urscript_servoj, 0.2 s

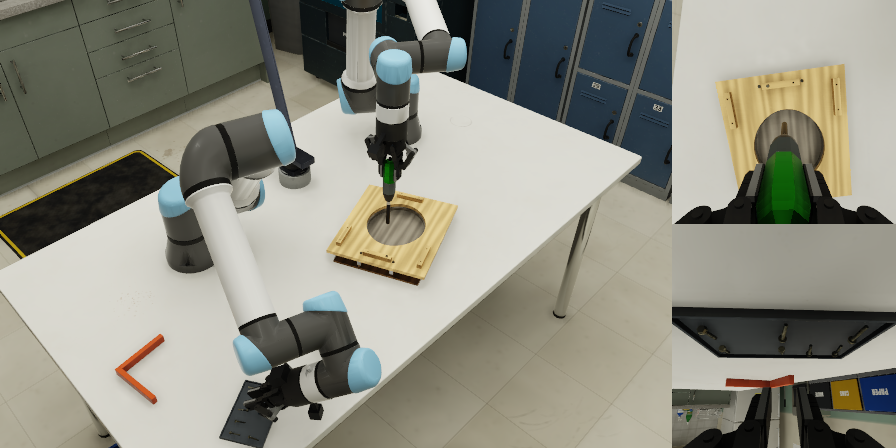R joints -18 41 82 81 129 -35, 586 -608 65, -68 -45 -57, 55 -83 0, 20. L joints 38 12 86 99 89 -37, 434 -43 279, 0 -2 -100, -97 -26 0, 30. Camera 1286 -1002 1202, -56 51 -65, 69 72 -3
servoj([-0.3082, 0.7201, 1.4266, 1.4130, 2.2590, -0.6156]) # right
rq_move(194) # right
servoj([0.6605, 0.2180, 1.5052, 1.7249, 1.5616, -0.6519]) # left
rq_move(165) # left

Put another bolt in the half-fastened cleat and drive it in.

servoj([-0.3088, 0.7195, 1.4275, 1.4140, 2.2590, -0.6165]) # right
servoj([0.6601, 0.2174, 1.5031, 1.7226, 1.5613, -0.6523]) # left
rq_move(200) # left
